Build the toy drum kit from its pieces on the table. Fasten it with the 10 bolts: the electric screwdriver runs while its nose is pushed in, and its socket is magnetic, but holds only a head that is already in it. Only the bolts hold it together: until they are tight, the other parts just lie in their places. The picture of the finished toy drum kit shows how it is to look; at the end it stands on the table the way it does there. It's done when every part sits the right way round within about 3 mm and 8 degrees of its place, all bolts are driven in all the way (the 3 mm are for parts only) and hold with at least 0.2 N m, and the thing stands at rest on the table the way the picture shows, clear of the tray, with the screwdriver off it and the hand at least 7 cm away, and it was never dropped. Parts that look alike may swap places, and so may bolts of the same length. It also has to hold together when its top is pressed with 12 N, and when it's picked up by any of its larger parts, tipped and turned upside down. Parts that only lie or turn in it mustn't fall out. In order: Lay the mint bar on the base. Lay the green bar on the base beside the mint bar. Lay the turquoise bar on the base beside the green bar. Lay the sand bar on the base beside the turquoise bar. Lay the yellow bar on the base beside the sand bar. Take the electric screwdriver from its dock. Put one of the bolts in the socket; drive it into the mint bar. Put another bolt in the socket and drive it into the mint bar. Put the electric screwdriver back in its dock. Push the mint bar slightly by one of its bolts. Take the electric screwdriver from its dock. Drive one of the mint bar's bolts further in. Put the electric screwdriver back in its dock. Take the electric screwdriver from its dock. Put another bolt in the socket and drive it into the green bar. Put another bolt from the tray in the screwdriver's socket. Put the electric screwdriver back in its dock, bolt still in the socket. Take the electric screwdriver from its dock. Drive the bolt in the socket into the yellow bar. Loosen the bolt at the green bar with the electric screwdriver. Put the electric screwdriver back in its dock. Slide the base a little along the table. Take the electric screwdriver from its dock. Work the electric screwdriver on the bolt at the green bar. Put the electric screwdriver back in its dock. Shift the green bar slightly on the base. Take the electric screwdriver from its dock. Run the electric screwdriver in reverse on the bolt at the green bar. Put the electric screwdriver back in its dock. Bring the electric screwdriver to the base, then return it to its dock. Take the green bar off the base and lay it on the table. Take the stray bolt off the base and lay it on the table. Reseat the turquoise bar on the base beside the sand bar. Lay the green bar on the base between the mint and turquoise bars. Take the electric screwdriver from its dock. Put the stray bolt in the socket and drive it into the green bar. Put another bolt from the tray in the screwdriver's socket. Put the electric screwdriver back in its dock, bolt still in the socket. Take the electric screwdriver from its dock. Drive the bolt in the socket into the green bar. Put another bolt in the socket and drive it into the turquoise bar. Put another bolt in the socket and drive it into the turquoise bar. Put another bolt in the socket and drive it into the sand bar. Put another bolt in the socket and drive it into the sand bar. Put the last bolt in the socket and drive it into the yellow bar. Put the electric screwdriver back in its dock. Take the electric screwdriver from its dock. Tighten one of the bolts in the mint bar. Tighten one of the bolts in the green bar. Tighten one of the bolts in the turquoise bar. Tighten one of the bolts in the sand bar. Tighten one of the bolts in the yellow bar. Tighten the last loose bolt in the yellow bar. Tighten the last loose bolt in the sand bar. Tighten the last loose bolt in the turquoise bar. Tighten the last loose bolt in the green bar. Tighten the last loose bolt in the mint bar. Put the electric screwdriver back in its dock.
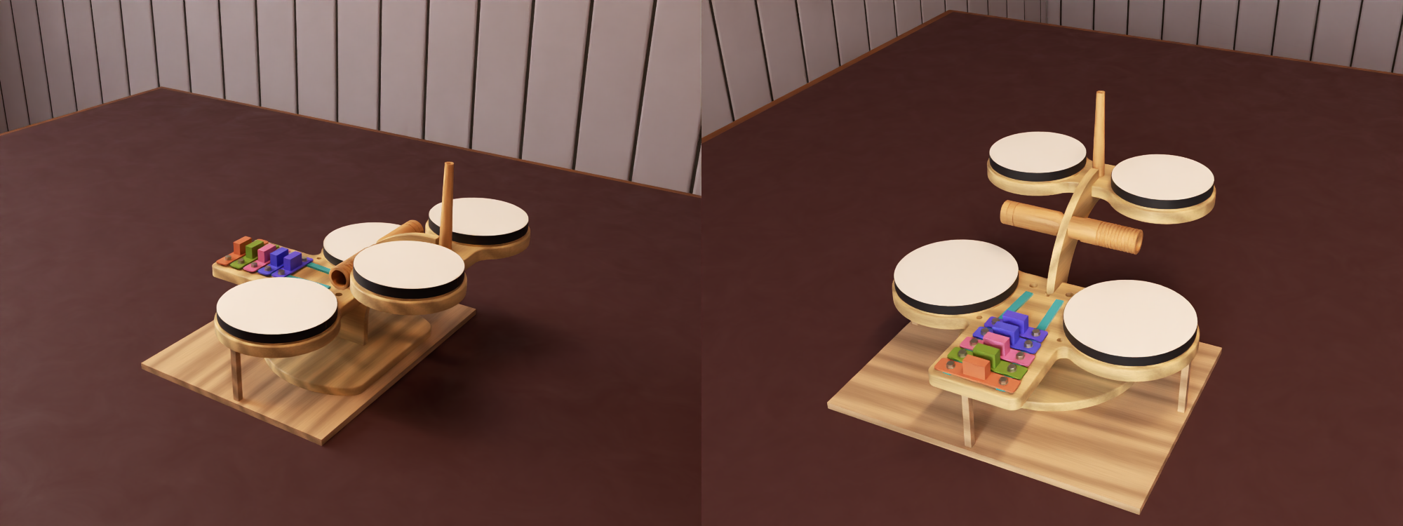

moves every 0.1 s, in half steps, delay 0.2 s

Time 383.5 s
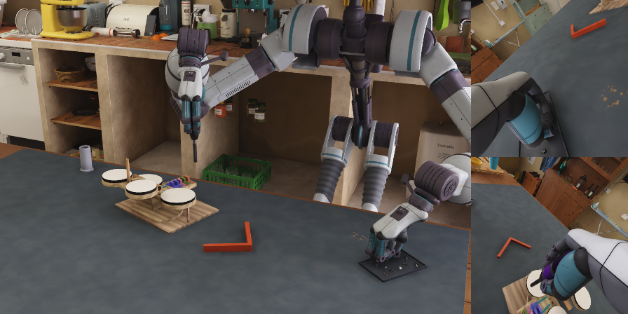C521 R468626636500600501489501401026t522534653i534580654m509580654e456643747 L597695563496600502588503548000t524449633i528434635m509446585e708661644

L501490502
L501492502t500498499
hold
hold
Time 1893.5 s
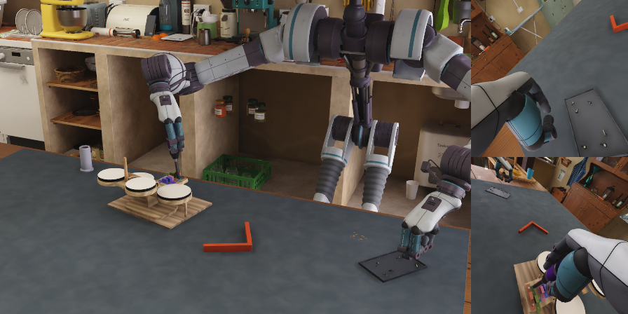C521 R452649657510599503519501402025t517535652i533578654m510584653e450627787 L609678541500600500578500563000t524456634i527428636m509446593e719626626

R501498502t502527491i498489497
R500498500t499526491
Rm500486495
Rt499526491
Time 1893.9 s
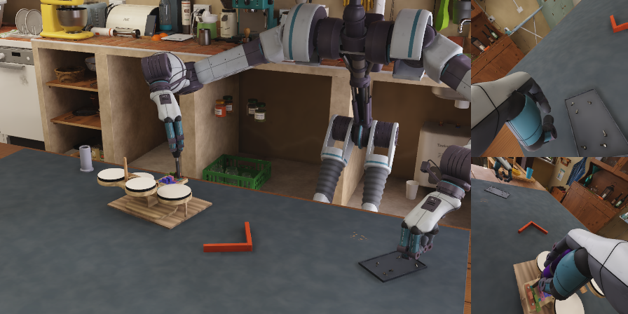C521 R452648657509600503518501402025t526536653i532581654m509582653e450627788 L609678541500600500578500562000t524456634i527428636m509446593e719626626

Rt498526491
hold
hold
hold
Rt498526491
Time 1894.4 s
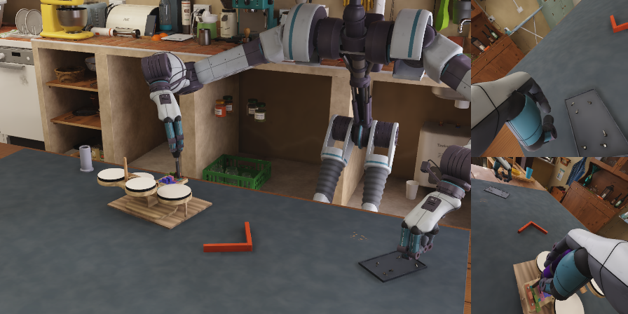C521 R452648657509600503518501402025t525536653i532581654m509582653e450627788 L609678541500600500578500562000t524456634i527428636m509446593e719626626

hold
hold
hold
Ri499489497
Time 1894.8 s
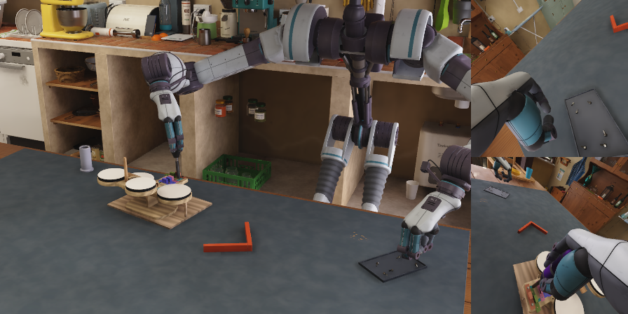C521 R452648657509600503518501402025t524536653i532581654m509582653e450627788 L609678541500600500578500562000t524456634i527428636m509446593e719626626

hold
Rt498526491
hold
Rm499485494
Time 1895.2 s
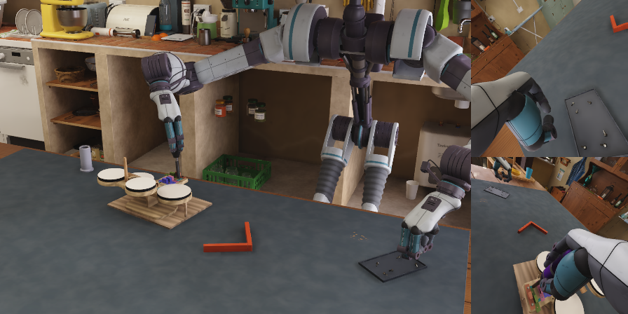C521 R452648657509600503518501402025t524536653i533580654m509582653e450627788 L609678541500600500578500563000t524456634i527428636m509446593e719626626

hold
hold
hold
hold
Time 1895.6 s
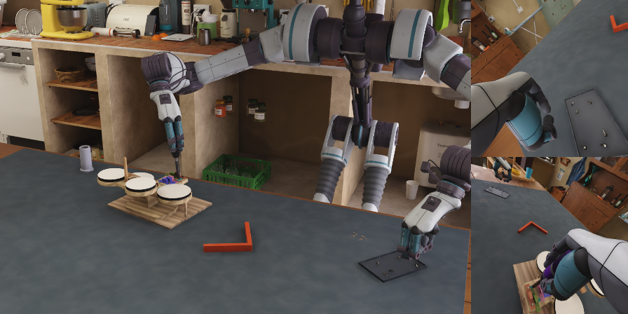C521 R452648657510599503518501402025t523536653i533580654m509583653e450627788 L609678541500600500578500563000t524456634i527428636m509446593e719626626

hold
hold
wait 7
Rt499526491
hold
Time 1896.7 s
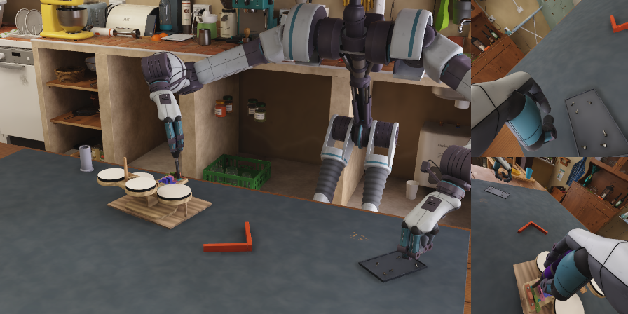C521 R452648657510599503518501402025t523536653i533580654m509583653e450627788 L609678541500600500578500562000t524456634i527428636m509446593e719626626

hold
hold
hold
hold
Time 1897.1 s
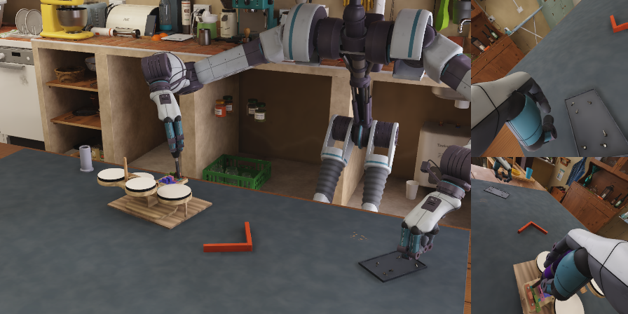C521 R452648657510599503518501402025t522536653i533580654m509583653e450627788 L609678541500600500578500562000t524456634i527428636m509446593e719626626

hold
Rm500484493
hold
hold
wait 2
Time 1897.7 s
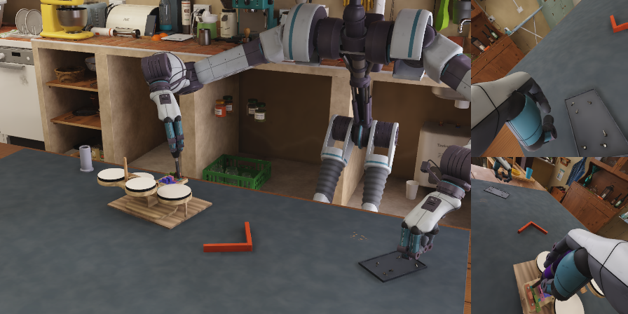C521 R452648657510599503518501402025t522536653i533580654m509583653e450627788 L609678541500600500578500562000t524456634i527428636m509446593e719626626

hold
hold
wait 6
Rt501526491
hold
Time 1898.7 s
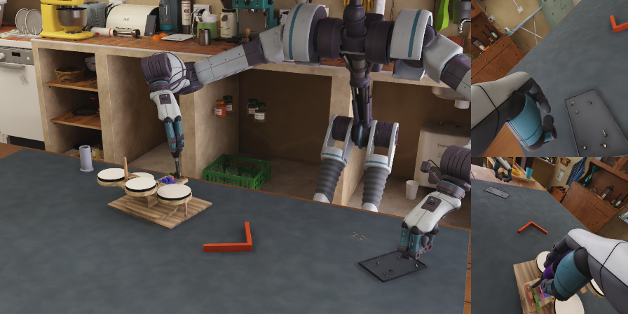C521 R452648657510599503518501402025t522536653i533580654m509583653e450627788 L609678541500600500578500562000t524456634i527428636m509446593e719626626

hold
hold
hold
hold
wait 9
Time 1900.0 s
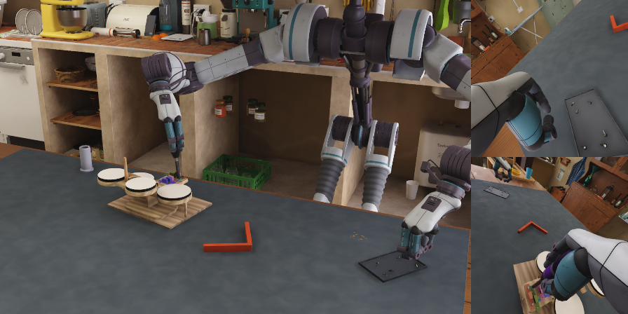C521 R452648657510599503518501402025t522536653i533580654m509583653e450627788 L609678541500600500578500562000t524456634i527428636m509446593e719626626

hold
hold
hold
hold
hold
Rt502526491
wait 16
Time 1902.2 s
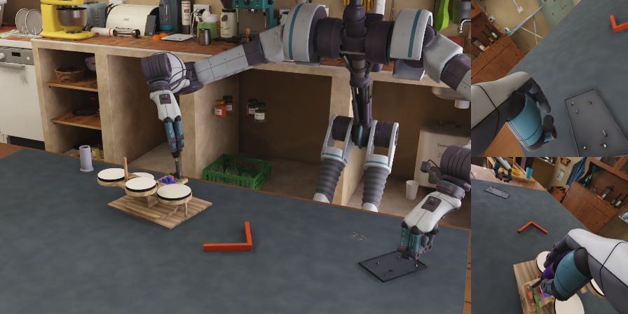C521 R452648657510599503518501402025t522536653i533580654m509583653e450627788 L609678541500600500578500562000t524456634i527428636m509446593e719626626

hold
hold
hold
hold
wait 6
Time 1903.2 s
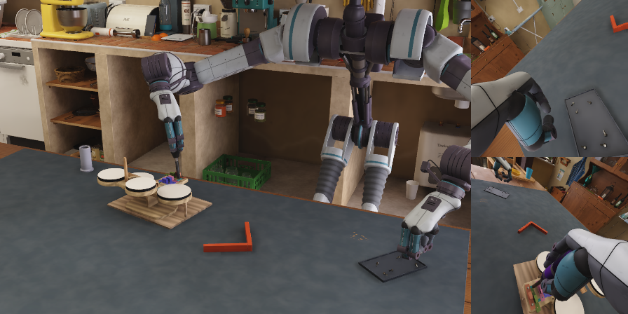C521 R452648657510599503518501402025t522536653i533580654m509583653e450627788 L609678541500600500578500563000t524456634i527428636m509446593e719626626

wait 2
R498500501501500497500t502526491
R496500500500500496500
R494500501499500494500
R493500500500500493500
R493502500500500493500
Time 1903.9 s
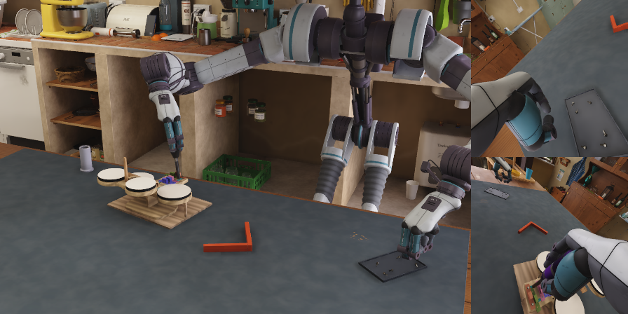C521 R451648657512599503518501402025t522536653i533580654m509583653e451627788 L609678541500600500578500563000t524456634i527428636m509446593e719626626

R493502500
R493500500500500496500
R493500500500500493500t502526491i498491497
R493502500500500493500
